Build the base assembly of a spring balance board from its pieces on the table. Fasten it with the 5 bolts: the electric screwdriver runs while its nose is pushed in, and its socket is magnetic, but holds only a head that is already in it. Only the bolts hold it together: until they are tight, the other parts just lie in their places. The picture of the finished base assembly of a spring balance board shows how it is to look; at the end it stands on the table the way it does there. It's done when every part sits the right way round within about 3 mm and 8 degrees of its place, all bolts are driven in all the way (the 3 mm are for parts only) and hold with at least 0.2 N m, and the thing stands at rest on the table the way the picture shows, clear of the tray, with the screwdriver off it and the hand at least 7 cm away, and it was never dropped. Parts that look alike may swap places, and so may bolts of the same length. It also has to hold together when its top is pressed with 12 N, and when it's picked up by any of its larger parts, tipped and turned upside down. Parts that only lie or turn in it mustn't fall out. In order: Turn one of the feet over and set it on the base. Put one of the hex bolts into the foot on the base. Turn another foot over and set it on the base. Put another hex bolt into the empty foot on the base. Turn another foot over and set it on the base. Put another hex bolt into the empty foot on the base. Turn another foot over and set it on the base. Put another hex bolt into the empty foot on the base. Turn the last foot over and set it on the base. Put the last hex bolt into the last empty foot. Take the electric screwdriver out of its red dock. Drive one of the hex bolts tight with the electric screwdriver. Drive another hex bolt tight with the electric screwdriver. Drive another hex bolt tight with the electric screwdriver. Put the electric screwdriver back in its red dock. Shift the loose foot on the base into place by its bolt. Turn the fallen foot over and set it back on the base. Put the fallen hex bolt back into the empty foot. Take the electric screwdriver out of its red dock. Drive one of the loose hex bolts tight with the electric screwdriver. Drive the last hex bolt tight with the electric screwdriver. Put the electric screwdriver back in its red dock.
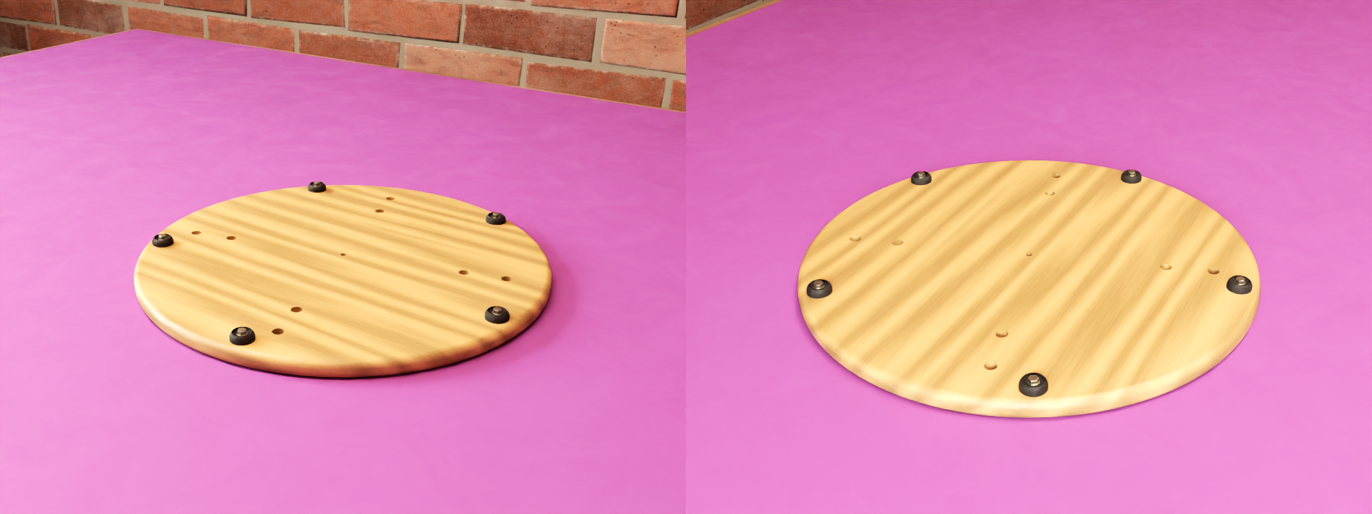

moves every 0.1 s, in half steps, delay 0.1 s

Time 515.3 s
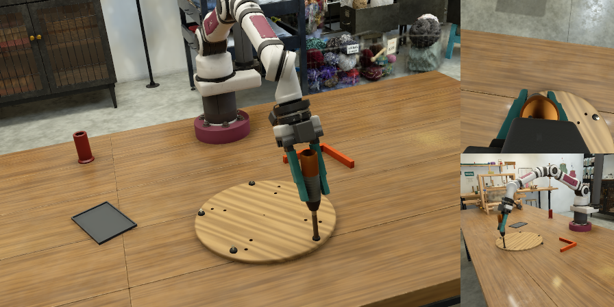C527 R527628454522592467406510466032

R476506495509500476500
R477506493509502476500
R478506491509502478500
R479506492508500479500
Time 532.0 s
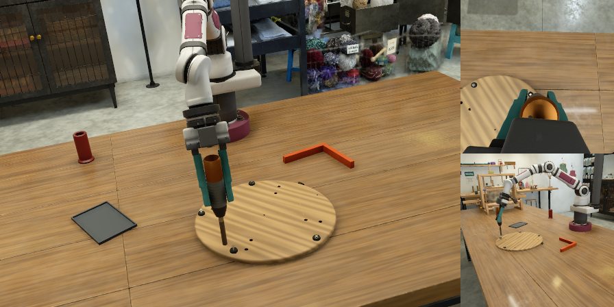C527 R483625452511592462402503479032

R515494495
R512498496
R510500497
R507502498
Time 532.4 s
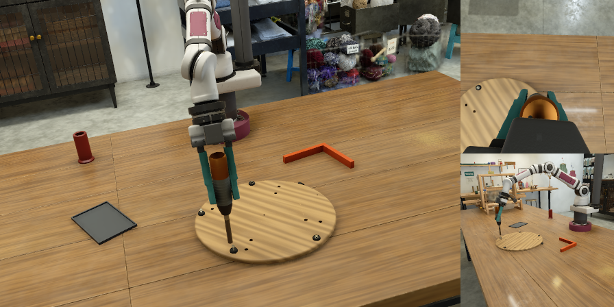C527 R486624451511592462402503479032

R504500500500502500500
R502500501
hold
hold
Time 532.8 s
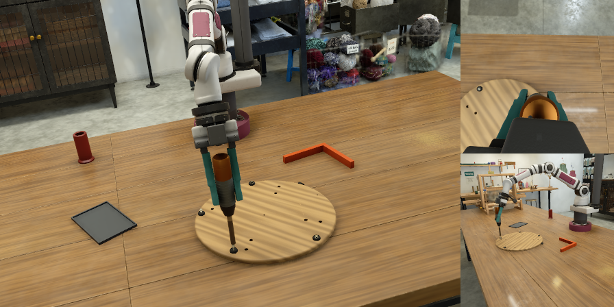C527 R487624451511592462402503480032

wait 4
R498498499
hold
hold
R500500500
R500502500
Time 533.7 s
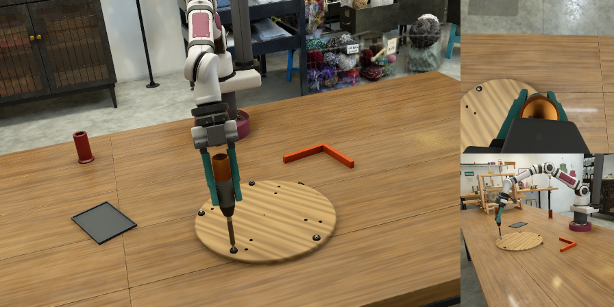C527 R486625451511592462402503480032

R500504500
hold
R500502500
R500502500
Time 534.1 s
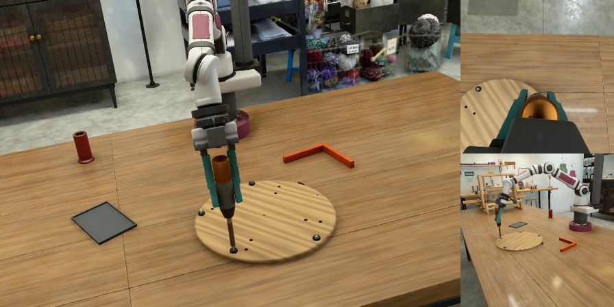C527 R486625450511592462402503480032

R500502500
hold
hold
hold
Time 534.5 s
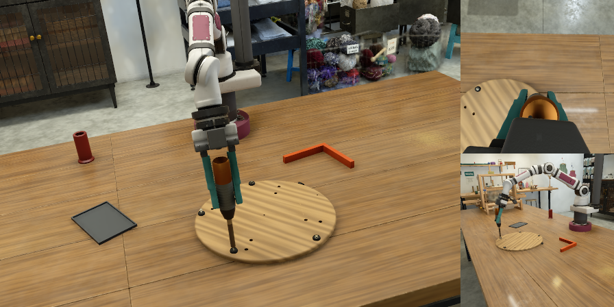C527 R486626450511592462402503480032

hold
hold
hold
hold
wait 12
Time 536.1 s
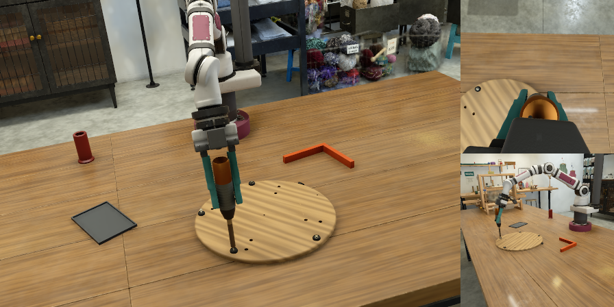C527 R486626450511592462402503480032

hold
hold
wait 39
R500496500
hold
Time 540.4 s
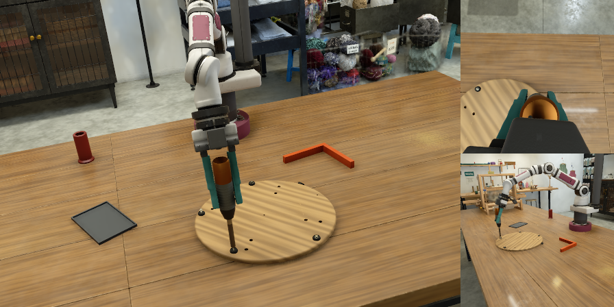C527 R486626450511592462402503480032

R501498498
R501498496
R502498494
R502498494
